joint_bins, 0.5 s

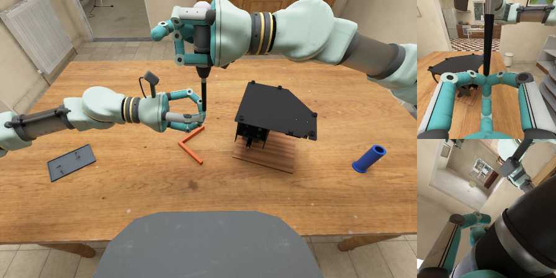R joints 89 37 -74 117 -54 19 48, 425 82 474, 0 100 0, -100 0 -7, 1, tips 0 0 136, -6 -2 83, 12 -15 82. L joints 72 49 -83 115 -31 29 -149, 440 2 288, 0 -100 -10, -86 -5 50, 0, tips 0 8 132, 7 -4 132, -6 -4 131. Torso joints 339. Base. Camera 103 0 609, 63 -1 -77, -1 -100 0

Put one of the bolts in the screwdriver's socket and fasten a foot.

127 127 126 129 127 125 128 0 128 128 128 127 128 128 126 128 128 128 128 128 128 128 128 128 1 128 127 127 127 129 128 130 129 127 128 128 128 128
